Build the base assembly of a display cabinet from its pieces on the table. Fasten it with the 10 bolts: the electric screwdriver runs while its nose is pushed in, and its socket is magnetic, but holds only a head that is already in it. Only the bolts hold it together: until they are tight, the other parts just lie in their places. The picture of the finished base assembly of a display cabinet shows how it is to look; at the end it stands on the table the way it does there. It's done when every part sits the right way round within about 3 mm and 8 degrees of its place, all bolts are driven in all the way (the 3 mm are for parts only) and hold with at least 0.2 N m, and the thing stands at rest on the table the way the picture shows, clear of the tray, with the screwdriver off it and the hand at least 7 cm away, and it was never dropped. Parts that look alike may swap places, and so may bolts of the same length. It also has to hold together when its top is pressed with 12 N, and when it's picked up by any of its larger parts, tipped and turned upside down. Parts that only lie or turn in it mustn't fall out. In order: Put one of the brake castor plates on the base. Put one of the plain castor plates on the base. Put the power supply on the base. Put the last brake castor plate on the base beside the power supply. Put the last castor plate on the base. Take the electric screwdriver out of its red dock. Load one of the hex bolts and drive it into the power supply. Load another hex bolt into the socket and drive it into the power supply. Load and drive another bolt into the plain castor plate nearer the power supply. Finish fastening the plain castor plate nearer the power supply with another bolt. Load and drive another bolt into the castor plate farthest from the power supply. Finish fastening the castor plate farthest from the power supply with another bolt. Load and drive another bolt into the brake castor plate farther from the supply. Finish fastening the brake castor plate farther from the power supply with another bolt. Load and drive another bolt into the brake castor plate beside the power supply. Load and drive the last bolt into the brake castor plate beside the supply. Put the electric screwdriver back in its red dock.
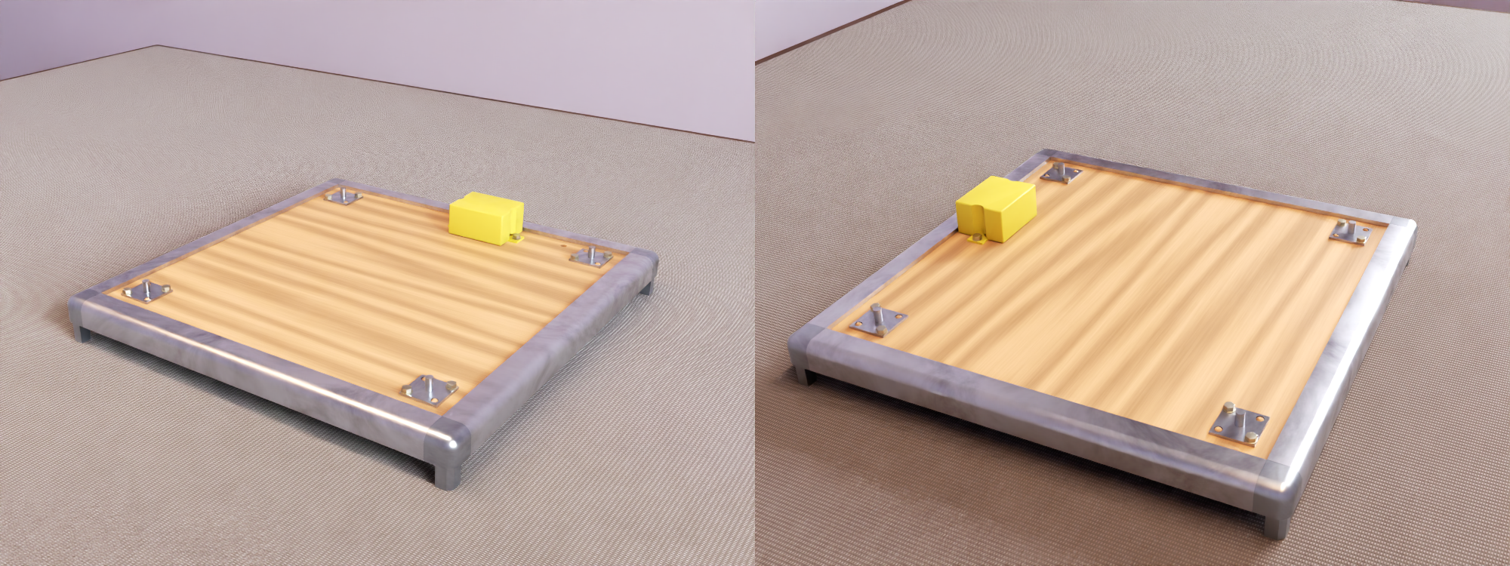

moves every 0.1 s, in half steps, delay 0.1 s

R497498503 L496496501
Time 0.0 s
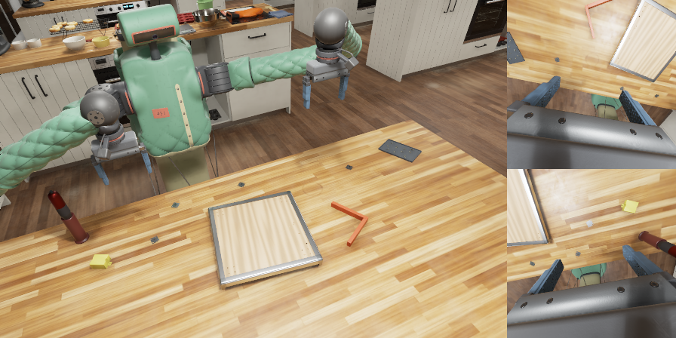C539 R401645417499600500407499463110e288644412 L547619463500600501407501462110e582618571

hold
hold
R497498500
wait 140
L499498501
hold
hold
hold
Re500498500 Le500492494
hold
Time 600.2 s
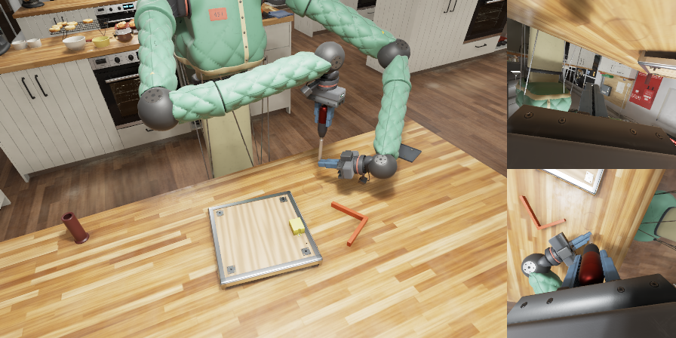C539 R549643473500600500425499567032e428601440 L548684473414524546453500412001e628618559

hold
hold
hold
hold
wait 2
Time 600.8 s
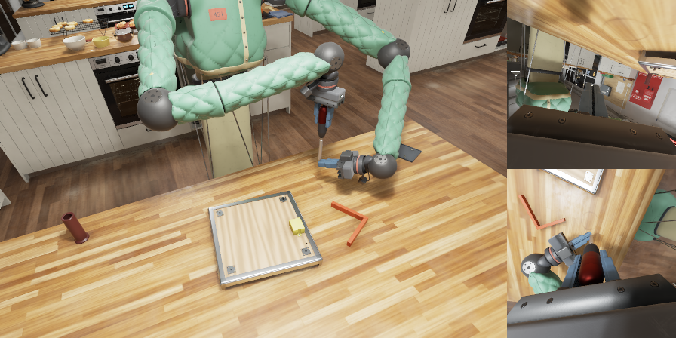C539 R549643473500600501425499567032e428602440 L548684473414524546453500412001e628618559

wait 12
R499496501500496500500
R497500503500482500500
R496502501500468500500
R496500498500464500500
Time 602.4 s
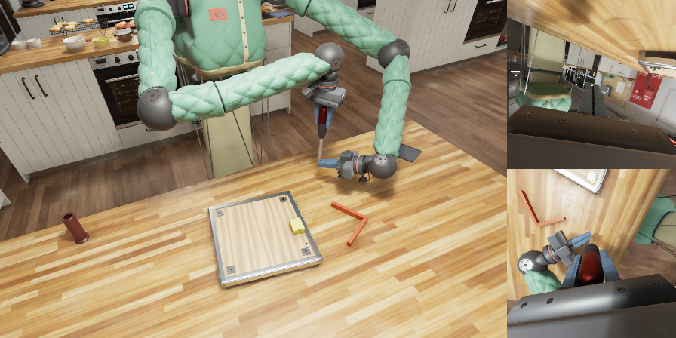C539 R549644473500600501418499557032e428601439 L548684473414524546453500412001e628618559

R497500500500462500500
R499498501499462499500
R499498501499460499500
R497498503500460500500
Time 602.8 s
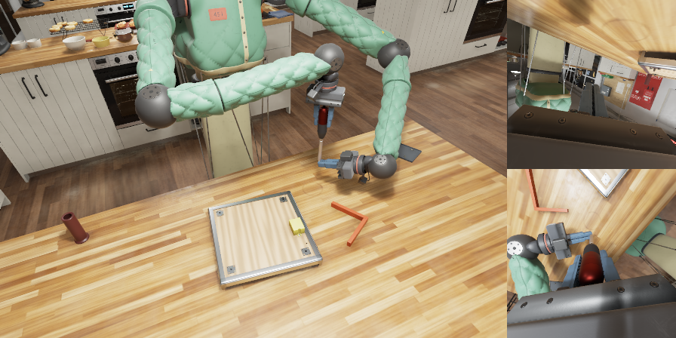C539 R549644473500600500405500532032e428598438 L548684473415524546453500412001e628618559

R496498504500462500500
R496496504500462500500
R496496501500462500500
R497498500500460500500
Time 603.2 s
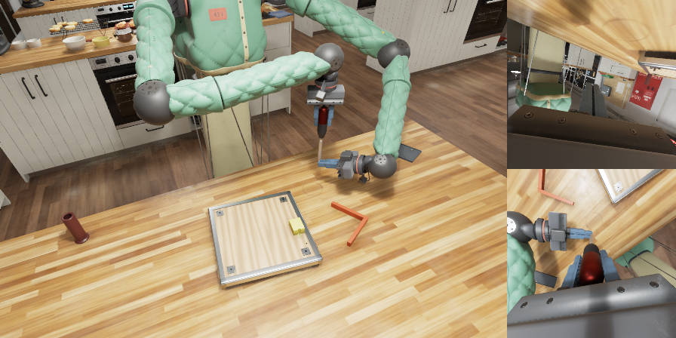C539 R549644473499600500400499508032e428595438 L548684473415524546453500412001e628618559

R497498500500460500500
R499496501500462500500
R499496501500462500500
R499498501499462499500
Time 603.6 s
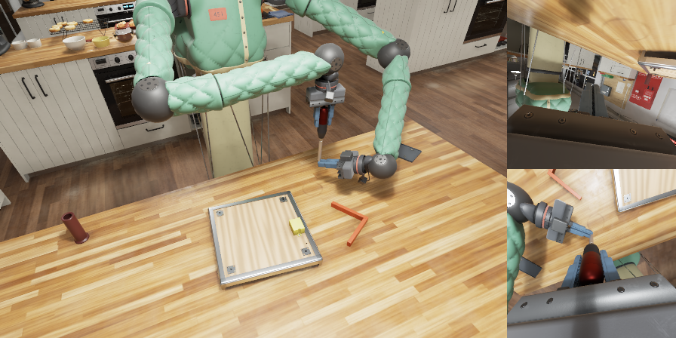C539 R549644473499600500403499476032e428592437 L548684473414524546453500412001e628618559

R499496501499462499500
R499496501499462499500
R499496501500460500500
R499496501500462500500
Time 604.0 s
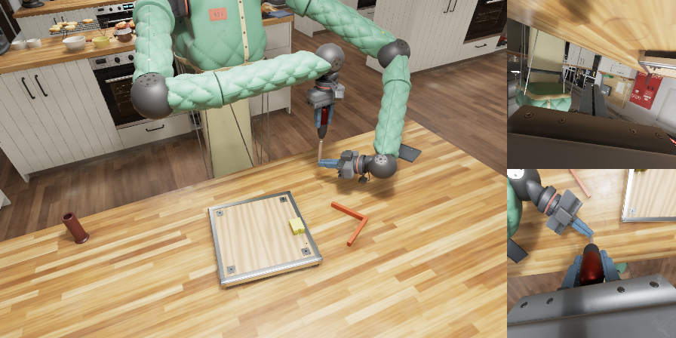C539 R549644473499600500414499449032e428589436 L548684473414524546453500412001e628618559

R497496503499462499500
R497496503499462499500
R499498501500462500500
R497498500500462500500
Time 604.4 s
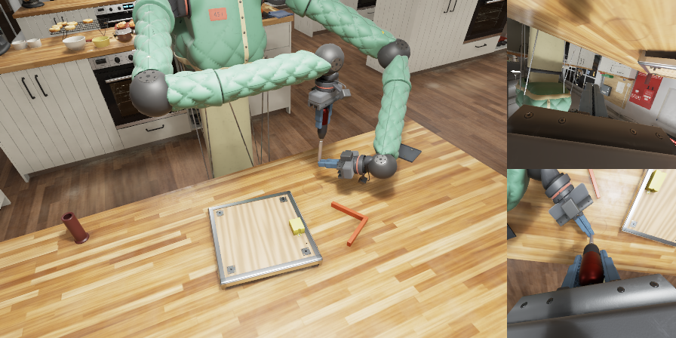C539 R549644473499600500431499427032e429587436 L548684473414524546453500412001e628618559

R497498500500462497500
R497498503499462499500
R497498503499464499500
R497498503500478500500
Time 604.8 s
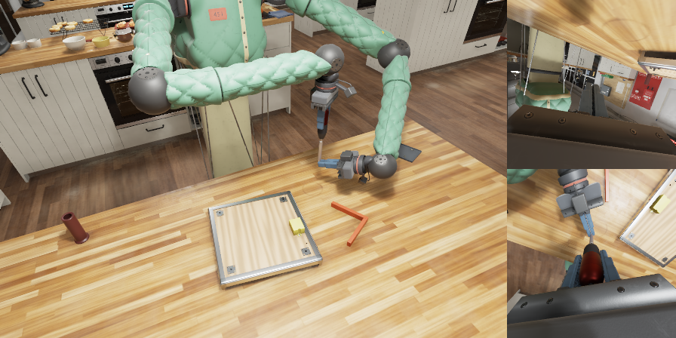C539 R549644473499600500454499411032e429585435 L548684473414524546453500412001e628618559

hold
R499498501
hold
Re507470496
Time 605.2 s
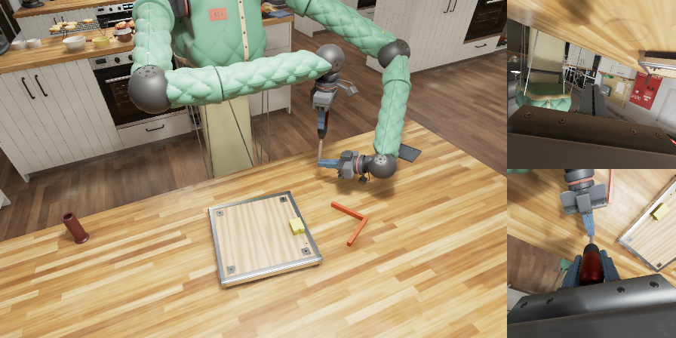C539 R549644473499600500457499410032e429585435 L548684473415524546453500412001e628618559

hold
hold
R497498503499500499500
hold
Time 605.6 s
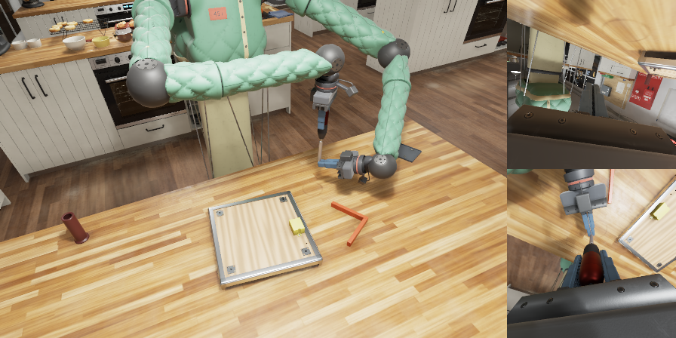C539 R549644473499600500457499410032e429580434 L548684473415524546453500412001e628617559

hold
hold
hold
hold
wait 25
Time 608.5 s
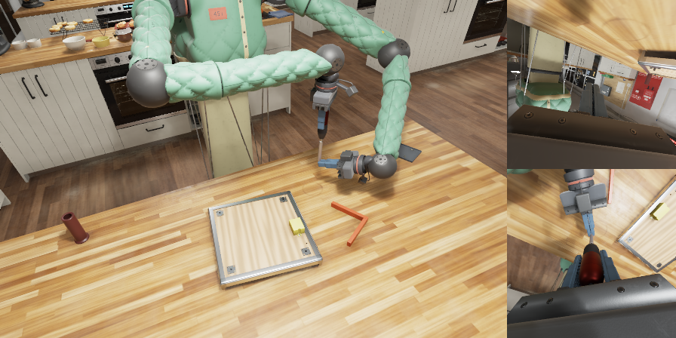C539 R549645473499600500457499410032e429580434 L548684473414524546453500412001e628617559

hold
hold
hold
hold
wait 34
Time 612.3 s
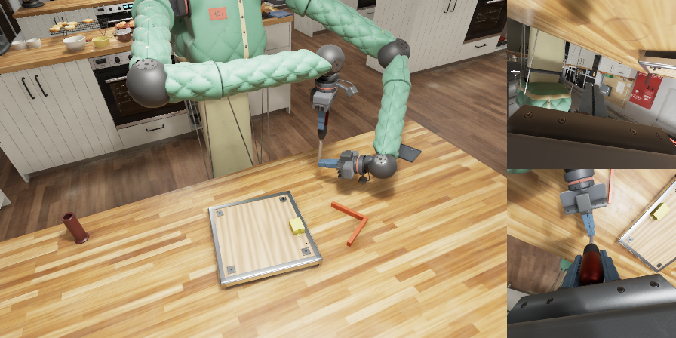C539 R549645473499600500457499410032e429580434 L548684473414524546453500412001e628617559

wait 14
L497498500500500500514
L497498500500500500511
hold
hold
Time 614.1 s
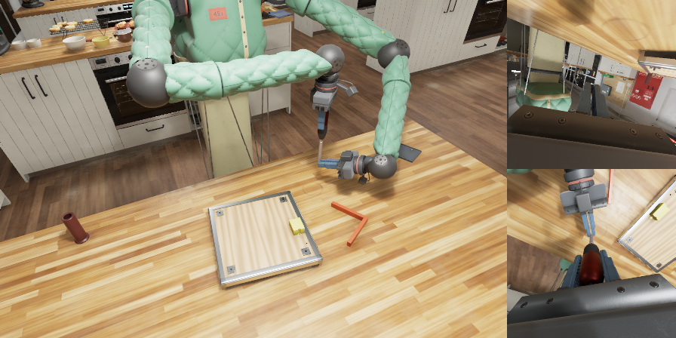C539 R549645473499600500457499410032e429580434 L548684473414524546453500412012e628617559

hold
hold
hold
hold
hold
hold
hold
L497496503
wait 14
R496492501 L503496497
R496482501 L521490488
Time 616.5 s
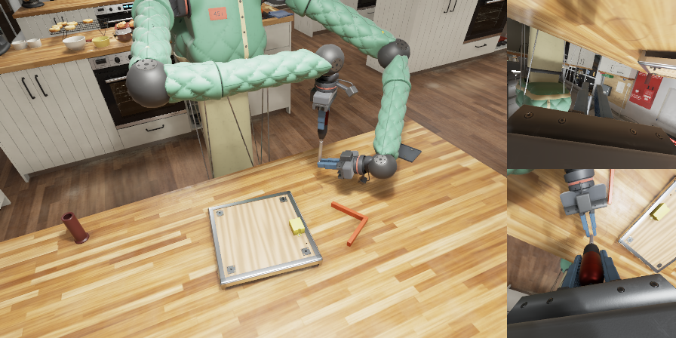C539 R549644473499600500457499410032e429580434 L548684473414524546453500412012e628617559

R489472491 L543488481499500499500
R470472465500502500500 L565490490493502496500e503484486
R446478441500506500500 L583494503483504494500
R432490426500512500500 L593500519469506488500
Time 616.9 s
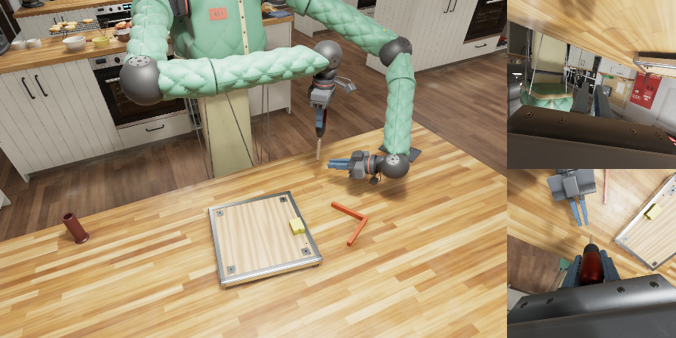C539 R543640466499600500455499411032e422577433 L562683470416528545452496413012e631613560

R430498423500518500500 L590508533457510483500e530470540
R431502422500522500500 L590514542445518480500
R430504421500526500500 L591516543440524477500
R428506422500528500500 L591518543440528475500e534464556
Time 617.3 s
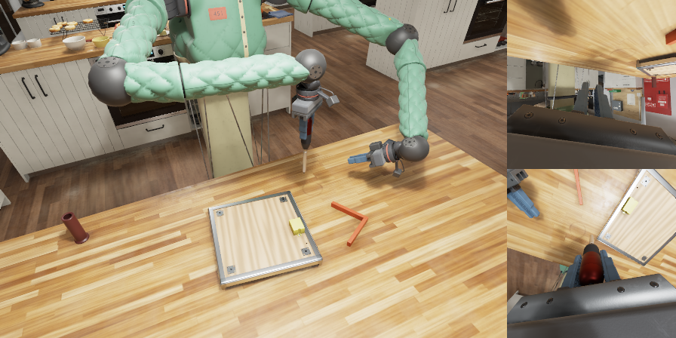C539 R529641449499600500442500419032e404577432 L581686478426555539440472425012e639606574

R428506419500528500500 L594516543441534473500
R428506419500528500500 L592514542444538470500
R430504421499526499500 L587512542448542472500
R427504418499526499500 L591512546450548471500e520466558
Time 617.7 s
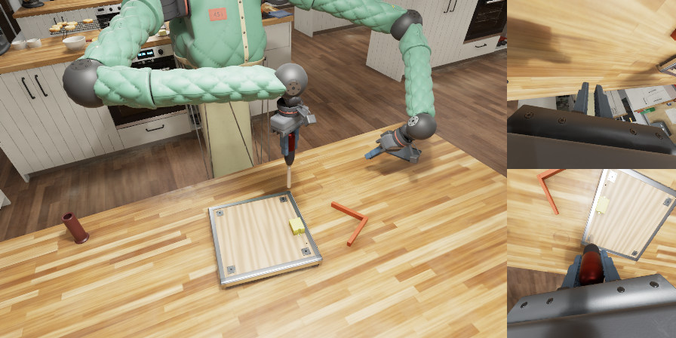C539 R514643432500600500427500432032e388577433 L601690487449582527417462459012e646597590

R432504421500526500500 L590512544454550469500
R432506421499528501500 L592510542458552468500
R430508421499528501500 L595510542461556465500
R430506423500528500500 L592506539467556465500
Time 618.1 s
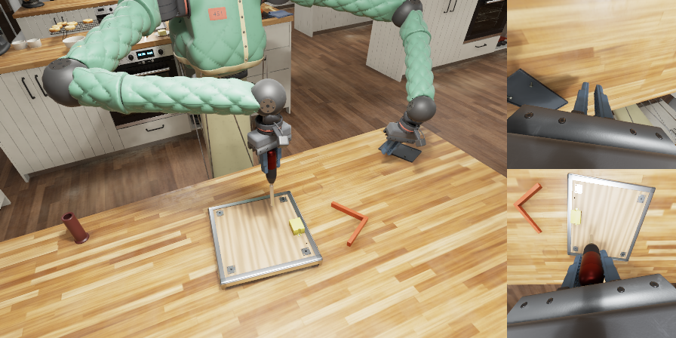C539 R500645415499600500415499448032e376577435 L621693496477596513403477505012e650589605

R428506422500528500500 L591508540472554465500e507474545
R428506422499526499500 L588510540481544471500
R425506419499526499500 L580516537488532479500
R430506421500524500500 L549528525496516490500
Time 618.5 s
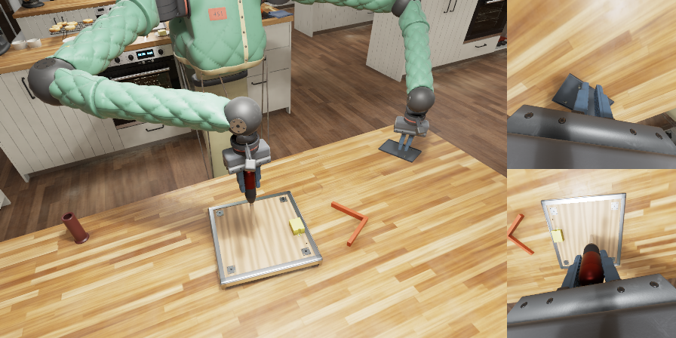C539 R487647400500600500407500464032e367577438 L638695503499600502407498536012e651584615

R431508419500522500500 L522532515499506496500
R432510424500516500500e490500504 L504518504
R435514432499512501500
R459520457
